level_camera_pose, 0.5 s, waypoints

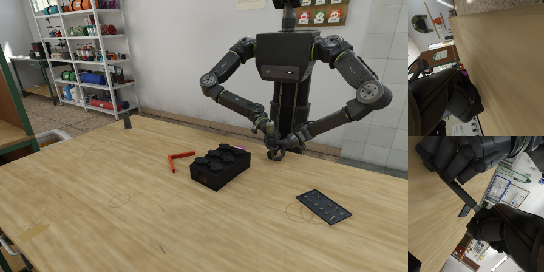R 244 470 877, -39 38 -84, 92 11 -38, 0, tips 31 55 86, 16 28 63, 5 26 63, -7 22 60, -17 22 59. L 284 572 943, -48 53 -69, 82 0 -57, 0, tips 15 -33 90, 16 -44 91, 6 -37 53, -8 -36 47, -18 -35 43. Base. Camera 577, -2 42 91, 100 5 0
R561618469461538416592511462000t500500500i500500500m500500500r500500500l500500500 L571643486452553431582500443000t500500500i500500500m500500500r500500500l500500500 B500500500

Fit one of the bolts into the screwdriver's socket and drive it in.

R561618470461537416592512462000t497505497i502509482m499512483r498514481l499510479 Lt501495497i501506495
